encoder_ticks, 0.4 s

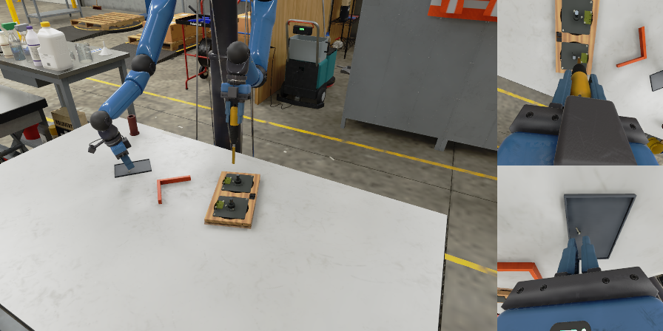R joints 15 37 38 10 -88 -142, 571 -302 39, -16 22 -96, -81 -59 0, 11. L joints -8 26 103 0 -111 0, 604 142 282, 29 -4 -96, -14 -99 0, 31. Torso joints 734. Base. Camera 1657 290 791, -83 -8 -55, -9 100 1
2214,2469,2481,2165,1050,433,11,1955,2339,3219,2044,785,2047,31,734,0,0,2048

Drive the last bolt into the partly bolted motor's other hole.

2212,2473,2463,2163,1063,428,11,1954,2339,3221,2044,784,2047,0,735,0,0,2048
